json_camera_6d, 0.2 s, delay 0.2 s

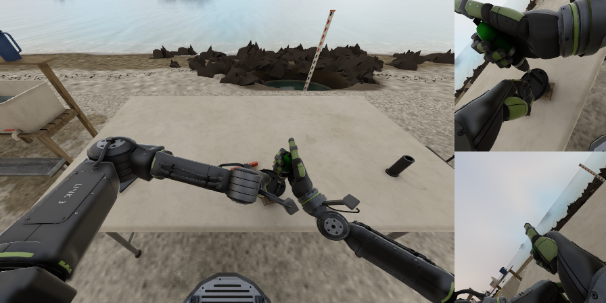R 117 20 461, -93 -36 10, 36 -78 52, 0, tips 65 95 80, 22 45 80, 5 36 70, -11 33 67, -29 47 76. L 99 150 533, 0 71 71, -50 61 -61, 0, tips 33 -78 94, 29 -110 121, 6 -41 64, -10 -38 59, -22 -38 54. Base. Head 0 45. Camera 580, 0 -71 -71
{"right": {"position": [0.117, 0.020, 0.461], "rotation": [0.111, -0.516, -0.849, 0.356, -0.777, 0.519], "gripper": 0.000, "thumb": [0.065, 0.095, 0.080], "index": [0.022, 0.045, 0.080], "middle": [0.005, 0.036, 0.070], "ring": [-0.011, 0.033, 0.067], "little": [-0.029, 0.047, 0.076]}, "left": {"position": [0.099, 0.150, 0.533], "rotation": [0.866, 0.352, -0.354, -0.500, 0.612, -0.613], "gripper": 0.000, "thumb": [0.033, -0.078, 0.094], "index": [0.029, -0.110, 0.121], "middle": [0.006, -0.041, 0.064], "ring": [-0.010, -0.038, 0.059], "little": [-0.022, -0.038, 0.054]}, "base": [0.000, 0.000, 0.000], "head": [0.001, 0.786]}

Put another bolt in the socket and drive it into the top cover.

{"right": {"position": [0.115, 0.019, 0.462], "rotation": [0.107, -0.517, -0.849, 0.355, -0.778, 0.519], "gripper": 0.000, "thumb": [0.064, 0.096, 0.080], "index": [0.022, 0.045, 0.079], "middle": [0.005, 0.036, 0.069], "ring": [-0.011, 0.034, 0.067], "little": [-0.029, 0.048, 0.076]}, "left": {"position": [0.098, 0.150, 0.532], "rotation": [0.866, 0.352, -0.354, -0.500, 0.612, -0.613], "gripper": 0.000, "thumb": [0.033, -0.077, 0.094], "index": [0.028, -0.109, 0.122], "middle": [0.006, -0.041, 0.064], "ring": [-0.010, -0.038, 0.059], "little": [-0.022, -0.038, 0.054]}, "base": [0.000, 0.000, 0.000], "head": [0.001, 0.786]}
